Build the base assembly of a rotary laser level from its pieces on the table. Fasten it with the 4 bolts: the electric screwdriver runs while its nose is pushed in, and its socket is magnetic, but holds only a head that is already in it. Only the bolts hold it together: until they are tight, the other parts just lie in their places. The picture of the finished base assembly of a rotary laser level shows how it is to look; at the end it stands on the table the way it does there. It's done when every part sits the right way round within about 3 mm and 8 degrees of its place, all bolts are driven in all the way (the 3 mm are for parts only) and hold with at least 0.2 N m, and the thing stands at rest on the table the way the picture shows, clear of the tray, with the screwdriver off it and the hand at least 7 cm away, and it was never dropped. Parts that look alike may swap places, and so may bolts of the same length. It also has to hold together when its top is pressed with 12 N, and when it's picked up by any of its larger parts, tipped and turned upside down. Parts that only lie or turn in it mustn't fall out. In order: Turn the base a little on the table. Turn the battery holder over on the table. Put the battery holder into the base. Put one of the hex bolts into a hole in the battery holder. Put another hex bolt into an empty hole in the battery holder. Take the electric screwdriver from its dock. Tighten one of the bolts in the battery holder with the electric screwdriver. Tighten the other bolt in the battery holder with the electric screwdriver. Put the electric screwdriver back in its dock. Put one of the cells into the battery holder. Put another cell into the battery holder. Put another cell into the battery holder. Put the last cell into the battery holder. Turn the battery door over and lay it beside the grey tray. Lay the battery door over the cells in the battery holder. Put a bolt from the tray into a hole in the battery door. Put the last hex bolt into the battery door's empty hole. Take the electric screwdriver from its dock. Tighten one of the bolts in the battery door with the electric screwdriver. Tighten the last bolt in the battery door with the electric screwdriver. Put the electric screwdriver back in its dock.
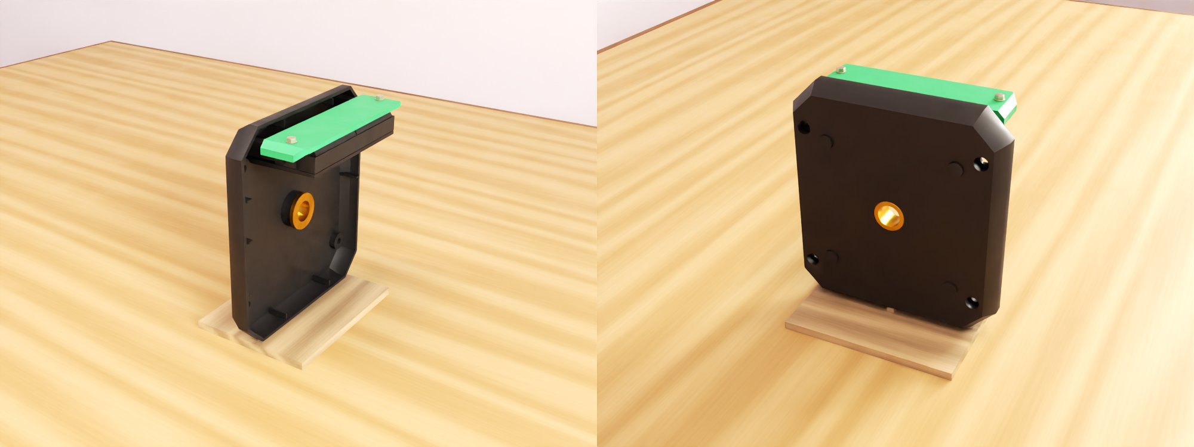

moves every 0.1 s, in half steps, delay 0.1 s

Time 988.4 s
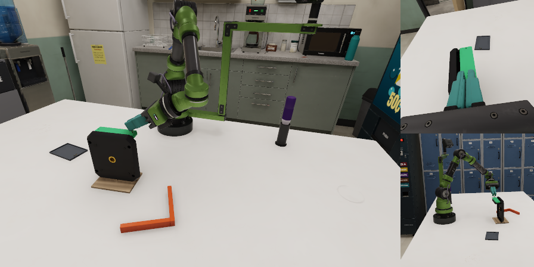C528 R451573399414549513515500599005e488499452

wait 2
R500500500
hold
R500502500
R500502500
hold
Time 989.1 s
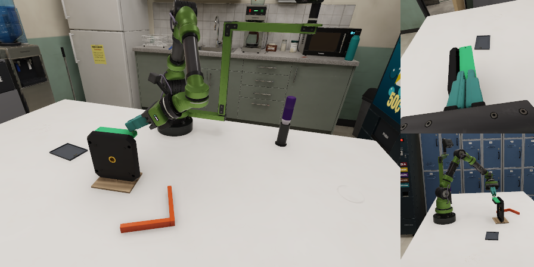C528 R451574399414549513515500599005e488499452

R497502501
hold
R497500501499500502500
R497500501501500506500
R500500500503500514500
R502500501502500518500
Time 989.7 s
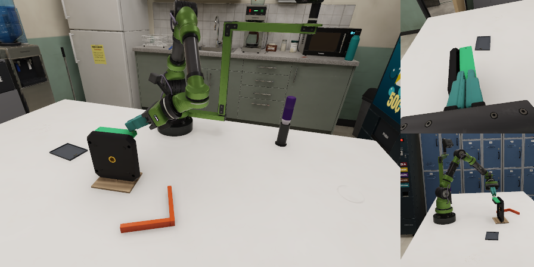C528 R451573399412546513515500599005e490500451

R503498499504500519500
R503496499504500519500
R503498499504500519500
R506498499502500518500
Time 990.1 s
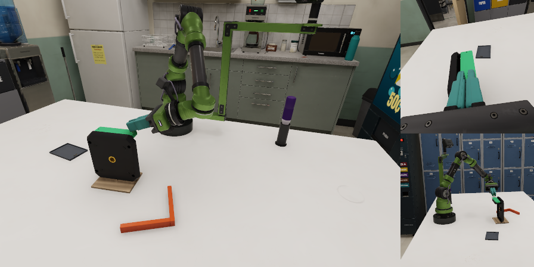C528 R452573399407533514515500599005e494504447

R504500498502500516500
R503500499501500513500
hold
R500502500
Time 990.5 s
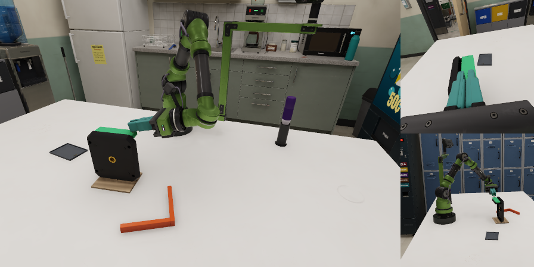C528 R453573399404522515515500599005e498506445

hold
R500502500
hold
hold
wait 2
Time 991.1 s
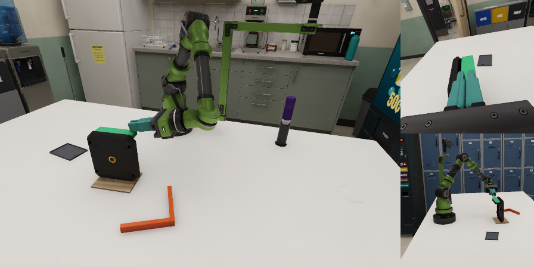C528 R453573399404522515515500599005e498506445

hold
hold
Re521504505
hold
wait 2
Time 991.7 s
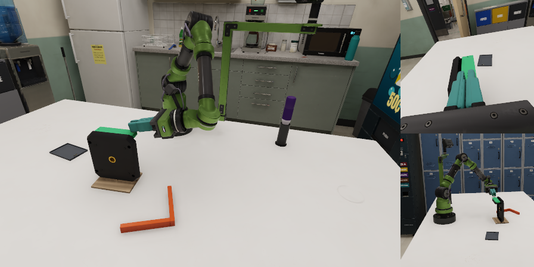C528 R453573399404522515515500599005e500507446

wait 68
R500498500
R498494499
R497494501500500493500
R494498501498500484500
R494502501497500476500
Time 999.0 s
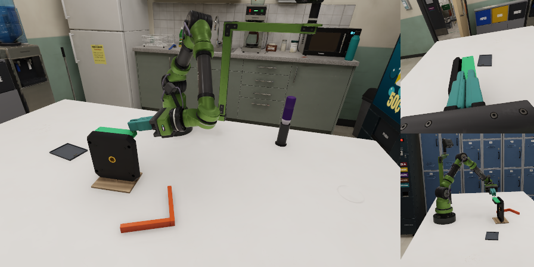C528 R452572399404524515515500599005e499506447

R494502501494500469500
R496502499495500472500
R497502501496500478500
R500502500498500484500
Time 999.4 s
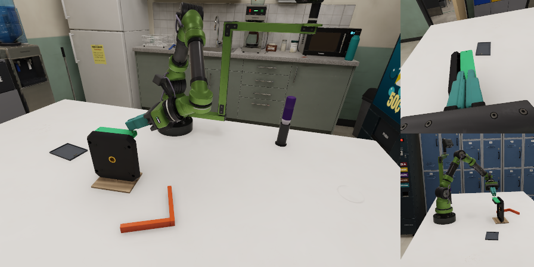C528 R451573399411543514515500599005e493500452

R503504499
R501502498499500497500
hold
hold
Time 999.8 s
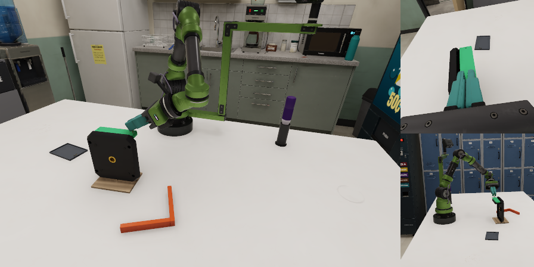C528 R451573399414549513515500599005e491499453

hold
hold
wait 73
R502502501
R502504501
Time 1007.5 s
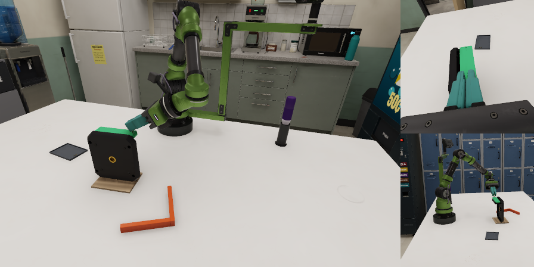C528 R451573399414549513515500599005e490499453

hold
R500502500
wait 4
R498500499
hold
hold
R497500501
R497500501499500504500
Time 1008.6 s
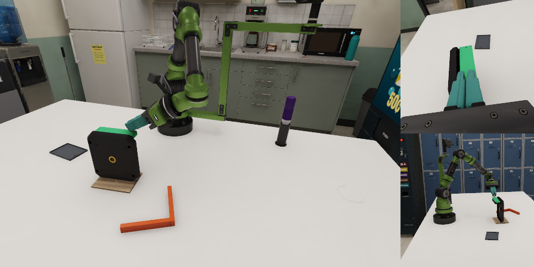C528 R451574399414550513515500599005e490499453

R499500502502500508500
R500500500503500514500
R500500500502500518500
R503498499504500519500
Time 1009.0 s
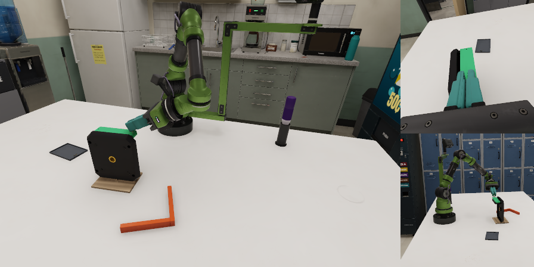C528 R451573399411543514515500599005e492500452

R503498499504500519500
R506498499503500521500
R506498499501500520500
R503498499502500516500
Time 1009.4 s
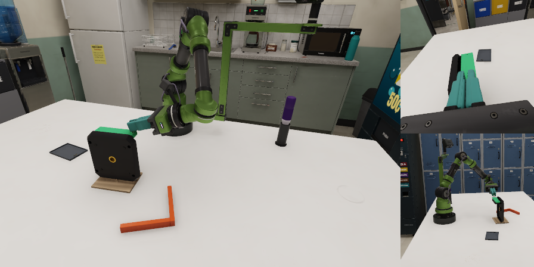C528 R452573399405529515515500599005e497504448

R503500499502500511500
hold
R500502500501500503500
hold
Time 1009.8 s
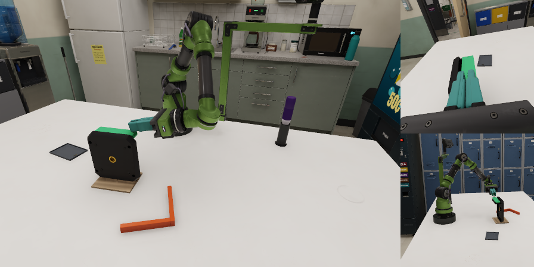C528 R453573399404522515515500599005e500507446

hold
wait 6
Re509502504
hold
hold
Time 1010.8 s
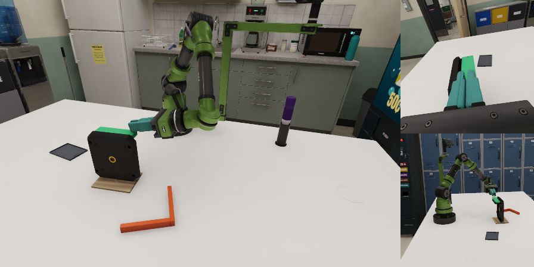C528 R453573399403522515515500599005e502507446

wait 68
R499498502
R499496502499500497500
R497498501500500490500
R497500501497500483500
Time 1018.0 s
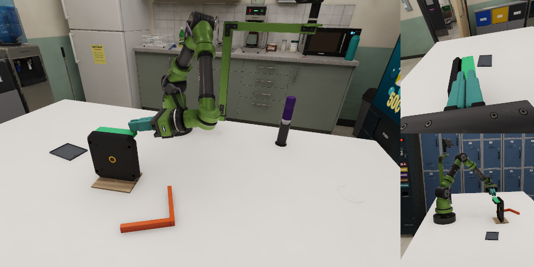C528 R453573399404522515515500599005e501507447

R494500501496500478500
R493502500495500472500
R496502499496500473500
R497502498496500478500
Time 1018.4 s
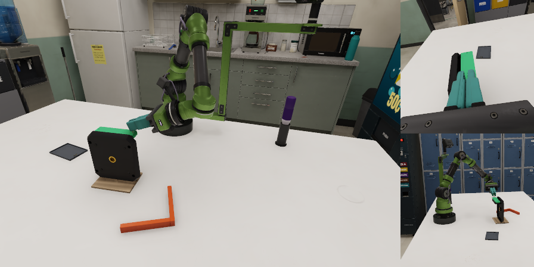C528 R452573399409538514515500599005e496502451

R496502499498500484500
R497502501498500492500
R494502501
R492502502500500500500
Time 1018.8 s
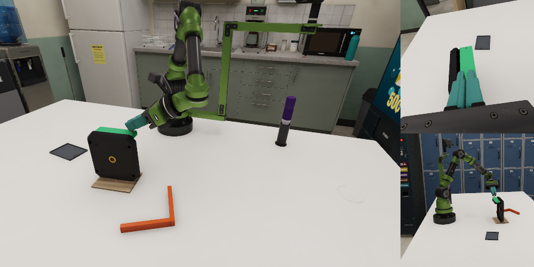C528 R451573399414550513515501599005e491499453

R493502503
hold
hold
hold
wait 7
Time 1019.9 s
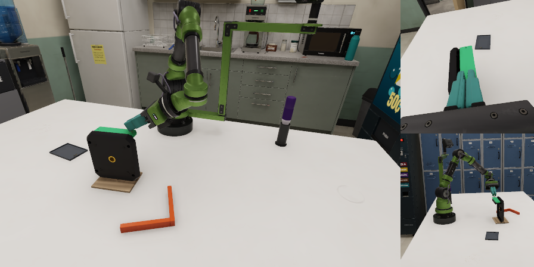C528 R451573399414550513515501599005e491499454

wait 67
R494502501
hold
R494502501
R494502501
R494500501
hold
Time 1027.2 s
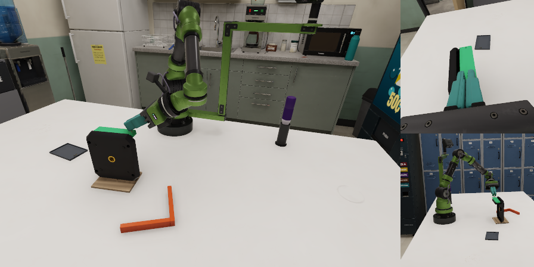C528 R450573399414550513515501599005e491499454

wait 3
R494502501
hold
hold
R494502501502500504500
R496500499502500508500
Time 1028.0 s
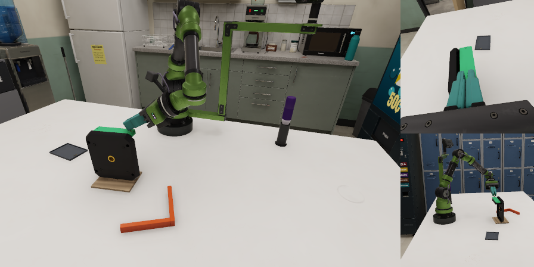C528 R450573399414550513515501599005e491498454

R497500501501500513500
R500500500503500517500
R503498499504500519500
R504498501503500521500
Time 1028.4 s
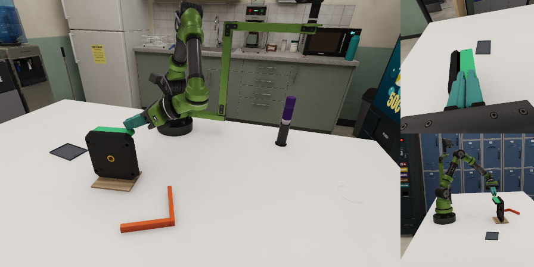C528 R450572399410542514515500599005e493500452

R504498501503500521500
R504498501504500519500
R504500498503500517500
R503500499501500513500
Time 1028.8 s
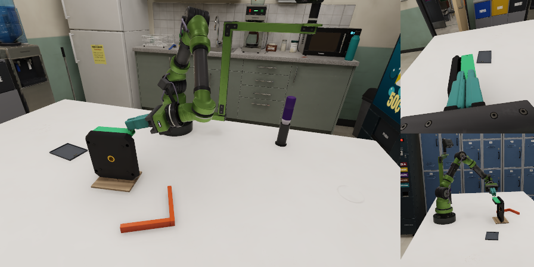C528 R451572399405528514515500599005e498504449

R501500498500500507500
R500502500501500503500
hold
hold
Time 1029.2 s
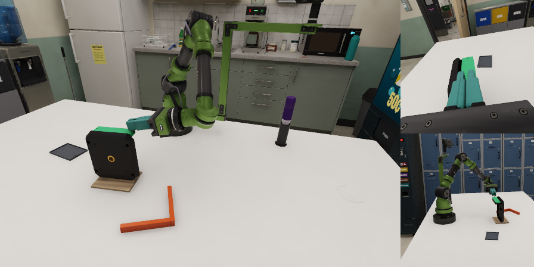C528 R451572399404522515515500599005e501506447

hold
R500502500
hold
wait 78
R500496500
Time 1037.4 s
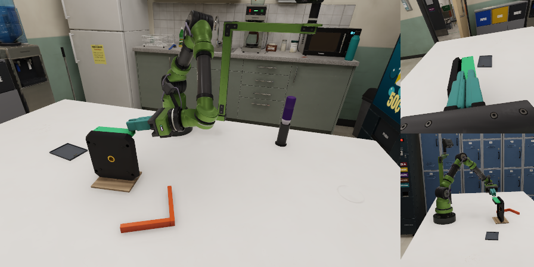C528 R451573399404522515515500599005e501507447

R501490498
R506474499
R513458499
R518458502502506494500
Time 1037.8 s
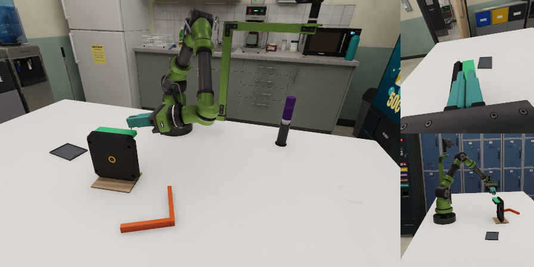C528 R452569399404522515515500599005e500505448

R518470505501516484500
R522480507501522477500
R522484510502524475500
R522488510502526472500
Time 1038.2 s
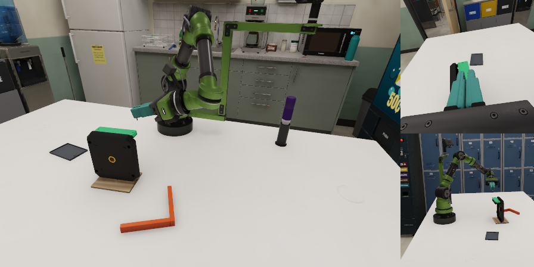C528 R457562400411536528528496596005e499503451

R522488510499526473500
R525488510499526473500
R525488510499526473500
R523486509498526474500
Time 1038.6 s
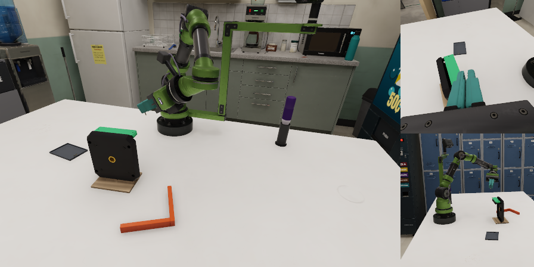C528 R463559403428553544545488589005e496502450

R526486508496526473500
R526488508496526473500
R526488508496526473500
R524488507494526474500
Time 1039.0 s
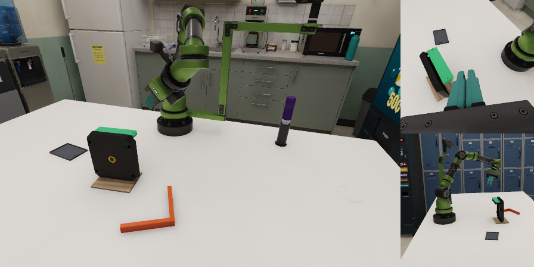C528 R467557404446566553557481580005e494502449

R527486506492526473500
R527484506492526473500
R528484505492526476500
R527484504492526476500
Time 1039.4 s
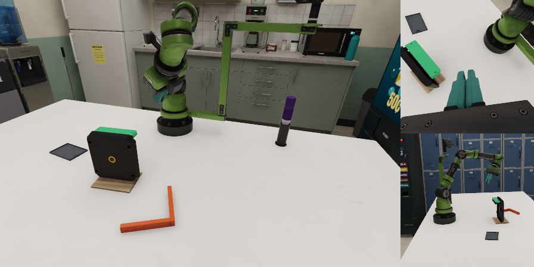C528 R473553405472577557567473569005e490501450

R528484505491526474500
R528484505488526475500
R528484502487526477500
R526484501487526477500
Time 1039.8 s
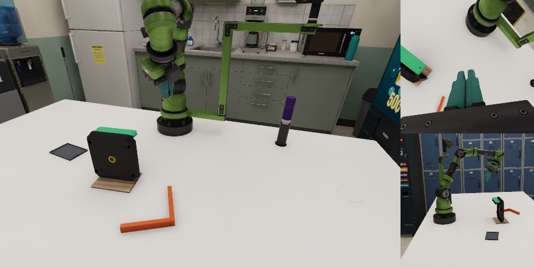C528 R480549406501585552574464557005e486498453

R526482501487526477500
R524482500489526478500e496488524
R524484500487524479500
R519488501490518483500
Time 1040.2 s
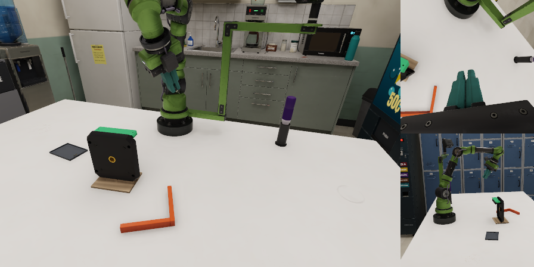C528 R486546406525587542577456546005e484495459

R512490501493512488500
R507494500496506495500
R503498499498502499500
hold
